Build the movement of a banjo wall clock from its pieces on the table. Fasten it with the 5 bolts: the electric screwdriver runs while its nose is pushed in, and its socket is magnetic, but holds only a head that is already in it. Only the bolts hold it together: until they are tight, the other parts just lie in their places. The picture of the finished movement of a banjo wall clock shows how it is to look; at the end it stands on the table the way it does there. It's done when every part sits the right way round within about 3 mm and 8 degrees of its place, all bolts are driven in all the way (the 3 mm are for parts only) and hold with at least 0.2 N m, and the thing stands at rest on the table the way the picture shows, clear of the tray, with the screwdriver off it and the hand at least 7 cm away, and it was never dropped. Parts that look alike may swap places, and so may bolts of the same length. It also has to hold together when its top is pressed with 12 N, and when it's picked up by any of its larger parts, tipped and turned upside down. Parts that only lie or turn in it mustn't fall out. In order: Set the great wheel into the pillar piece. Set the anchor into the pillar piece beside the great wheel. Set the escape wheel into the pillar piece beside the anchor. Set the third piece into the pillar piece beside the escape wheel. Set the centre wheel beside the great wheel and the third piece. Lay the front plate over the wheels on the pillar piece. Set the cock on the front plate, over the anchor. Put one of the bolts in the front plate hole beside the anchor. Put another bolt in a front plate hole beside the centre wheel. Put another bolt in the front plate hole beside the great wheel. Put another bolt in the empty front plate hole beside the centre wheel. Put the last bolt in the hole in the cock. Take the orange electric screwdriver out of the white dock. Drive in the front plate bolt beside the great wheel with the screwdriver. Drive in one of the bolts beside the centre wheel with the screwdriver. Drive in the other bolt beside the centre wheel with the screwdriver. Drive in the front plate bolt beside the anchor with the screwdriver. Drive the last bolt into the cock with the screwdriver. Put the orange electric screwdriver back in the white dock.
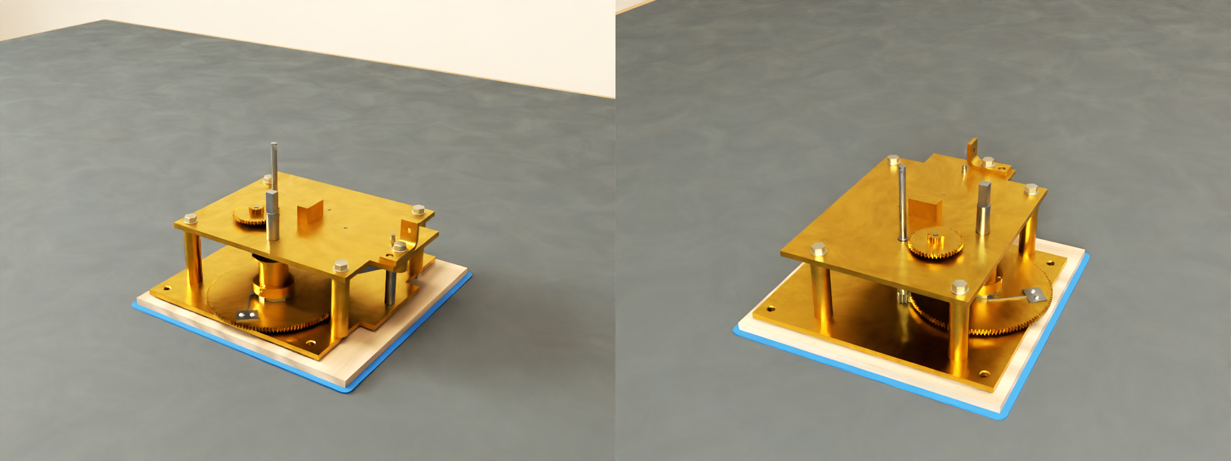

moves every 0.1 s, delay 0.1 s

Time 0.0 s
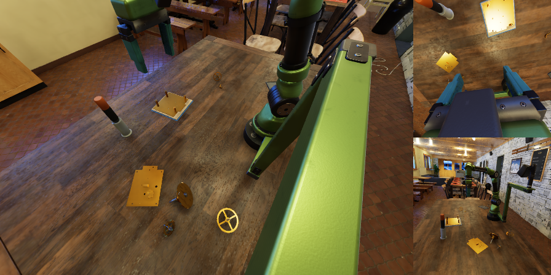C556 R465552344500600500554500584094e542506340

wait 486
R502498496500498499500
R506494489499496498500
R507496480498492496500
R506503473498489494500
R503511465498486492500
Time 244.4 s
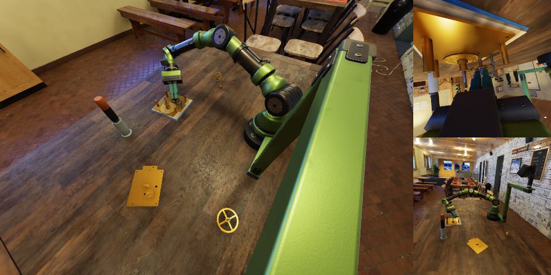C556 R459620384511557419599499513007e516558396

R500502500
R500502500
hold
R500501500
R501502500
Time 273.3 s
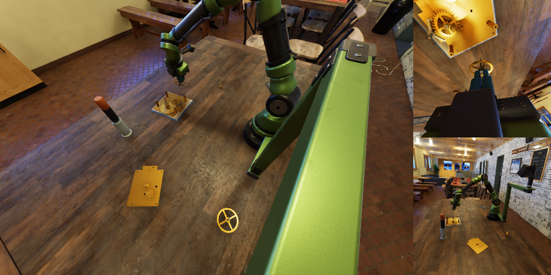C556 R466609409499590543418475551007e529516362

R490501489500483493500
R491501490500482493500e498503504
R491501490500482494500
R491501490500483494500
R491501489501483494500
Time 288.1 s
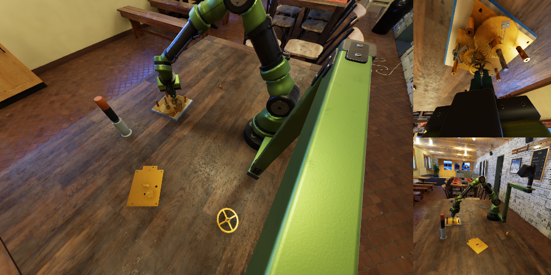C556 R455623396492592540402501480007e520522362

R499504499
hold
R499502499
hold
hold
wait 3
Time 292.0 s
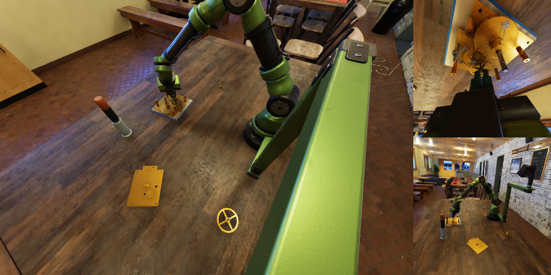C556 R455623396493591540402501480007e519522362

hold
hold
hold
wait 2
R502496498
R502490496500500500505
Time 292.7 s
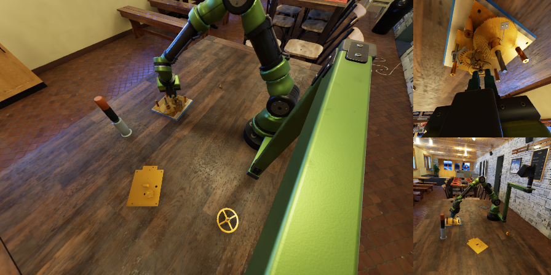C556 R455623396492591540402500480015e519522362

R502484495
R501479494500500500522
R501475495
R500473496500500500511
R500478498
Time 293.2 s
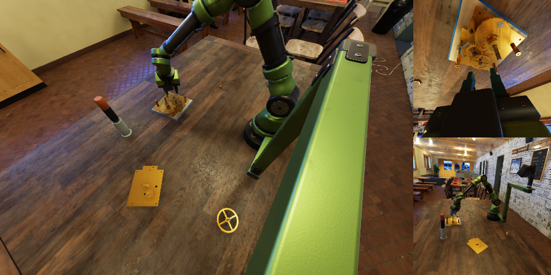C556 R456614393492591540402500480037e524518360

R500485500
R500493500
R500498500
hold
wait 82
R499498497499499500500
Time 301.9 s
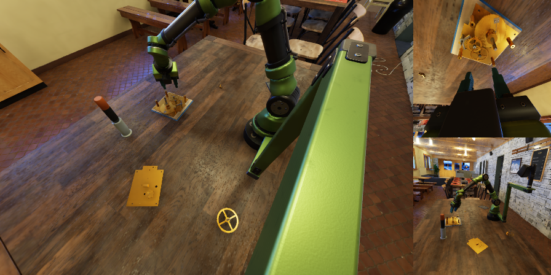C556 R456607393492591540402500480045e527515358

R498492491499498500500
R495488481499497500500
R492487469498494500500
R491488460497492500500
R490489453497491500500
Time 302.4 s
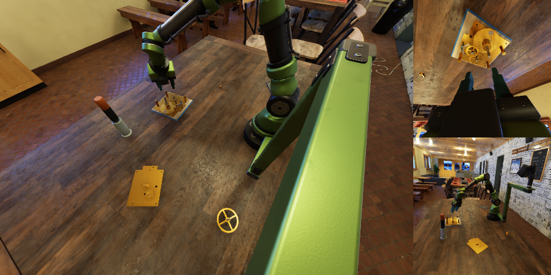C556 R454603385490592537403500475045e528514356

R491491451497490499500
R493493448496490499500
R496495445496490499500
R498497444496490499500
R501499444496489499500
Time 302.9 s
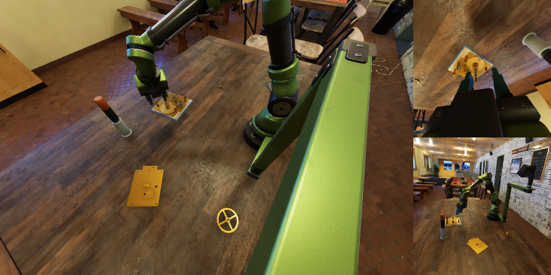C556 R450598354484595528410498456045e529512349

R505500444496489499500
R509499445496489498500
R512499447496490498500
R515498449496489498500
R518498449497489498500
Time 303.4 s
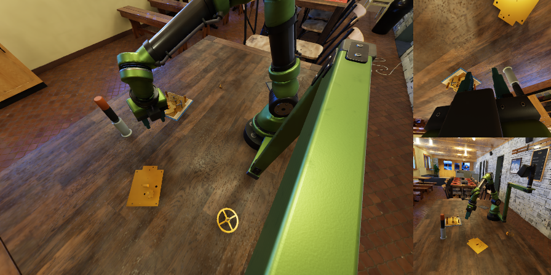C556 R453597328483597520419497441045e530511343

R519498450497489497500
R520499450497489497500
R521500451497489497500
R524502451497489497500
R526504453497489497500
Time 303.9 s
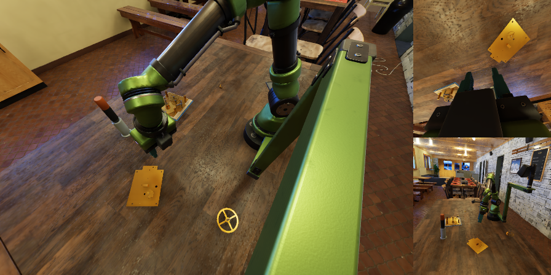C556 R465597298484598510435497424045e530511338

R529505455497489496500
R532505457498488496500
R534503460498488496500
R536502463498489496500
R539505466498489496500
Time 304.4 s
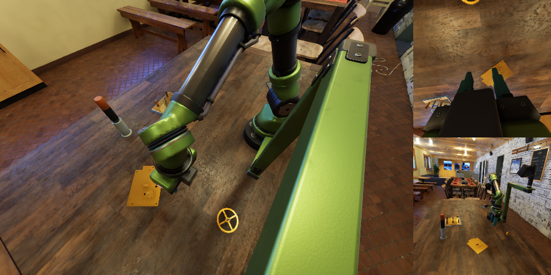C556 R482599275490599503452498412045e529512332

R542508468499488496500
R544508471499488496500
R544508474499489496500
R540509478500490496500
R534509482500491496500
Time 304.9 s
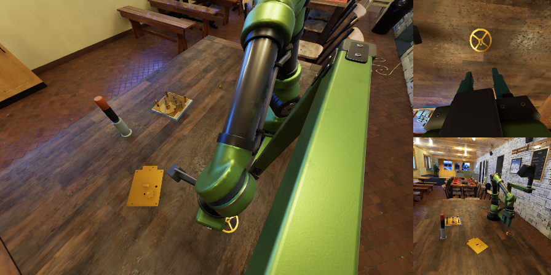C556 R503602261496600500470499405045e530512326

R524509488500493497500
R515508493
R507505497
hold
hold
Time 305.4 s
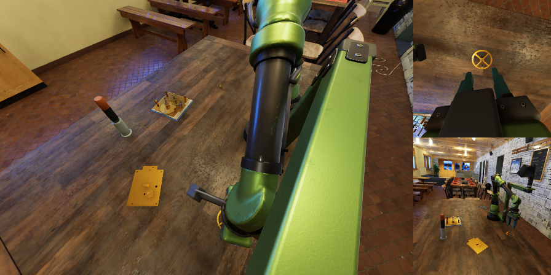C556 R514607255500600501479500402045e528514322

hold
hold
hold
hold
R500500500500499500500
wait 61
R500500500500500500493
R500503500500498500500
R500509499499495500481
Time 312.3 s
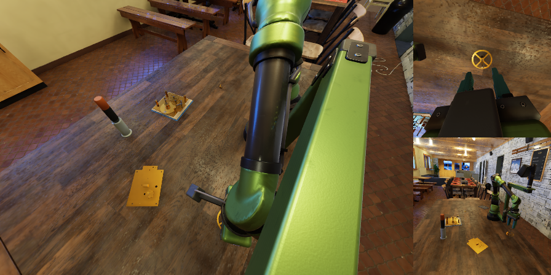C556 R514607255500600500480500402045e528514322

R500515500499492499500
R500518501500490499494
R500521500500491500500
R500522498500493500500
R501517498500496500500
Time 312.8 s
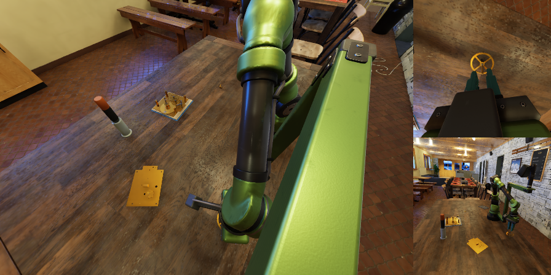C556 R514616255500600500495500400022e524517321

R501510499
R501505500
hold
R500501500
R500501499
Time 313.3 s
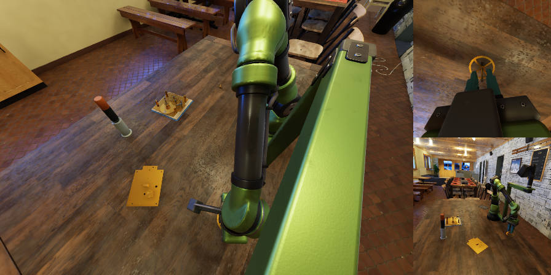C556 R515620254500600500497500400022e521519318

R500502499
hold
hold
R500500500500500500478
hold
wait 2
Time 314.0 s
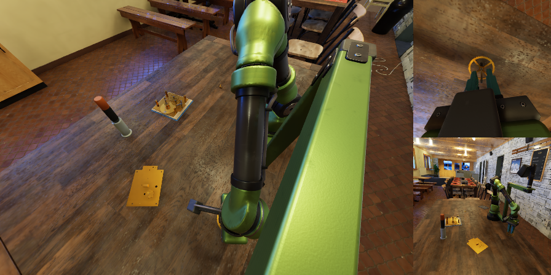C556 R515621254500600500497500400022e521519318

hold
hold
hold
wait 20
R500497500
R500489501
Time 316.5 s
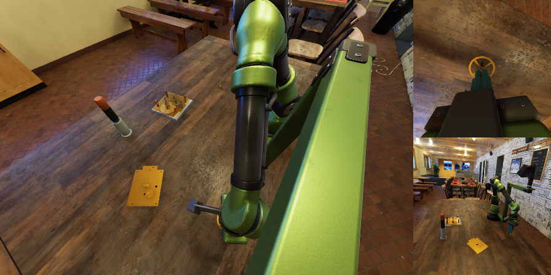C556 R515621254500600500497500400003e521519318

R499478501500501500500
R496465502500504500500
R492456502500507500500
R488454502500511500500
R486458504500515499500
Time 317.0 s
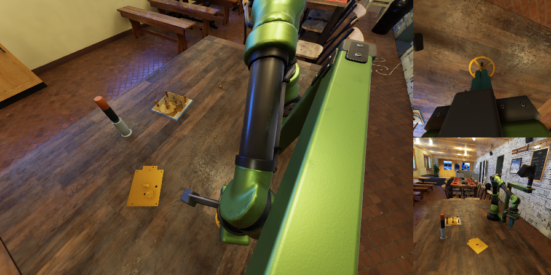C556 R512604255500600499490499401003e527514323

R486465506500518499500
R489477506501515500500
R495490504
hold
hold
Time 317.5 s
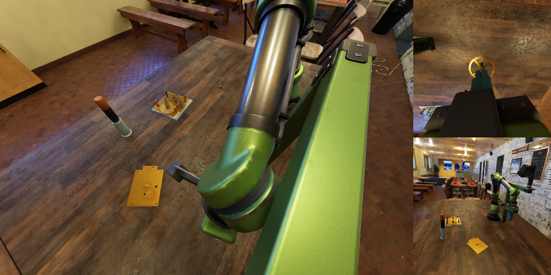C556 R507591257500600500468500405003e533511327

hold
hold
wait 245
R499500500
R494500504500503500500
R487501510500506500500
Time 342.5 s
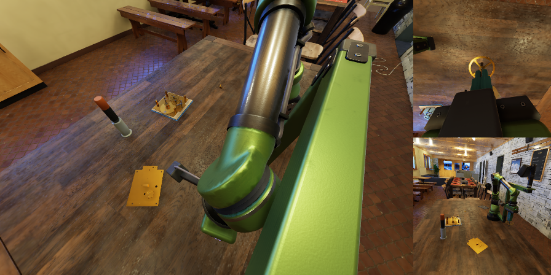C556 R507591257500600500468500405003e533511327

R480501516500510500500
R475502520500514500500
R474501521500516500500
R477500519500518500500
R479500517500519500500
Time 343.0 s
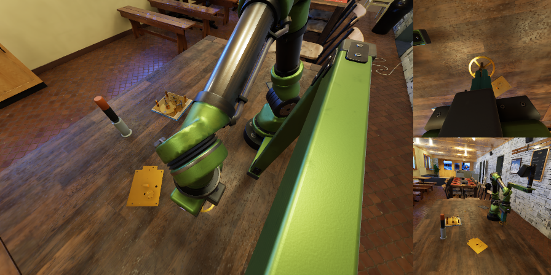C556 R495592267501600500447500415003e533510330

R480500516500519501500
R482498515500519500500
R483497515500519500500
R484498514501519500500
R485499514501519500500
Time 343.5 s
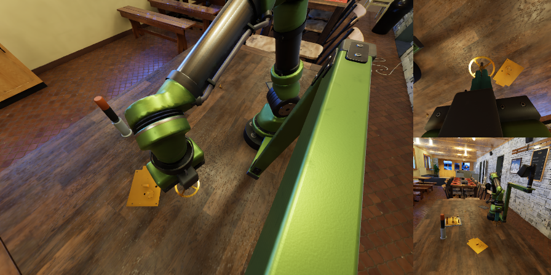C556 R486591274500600499423500437003e532510332

R485499514500518500500
R486499514500518500500
R486499514500519500500
R487499514500519500500
R486499514500519500500
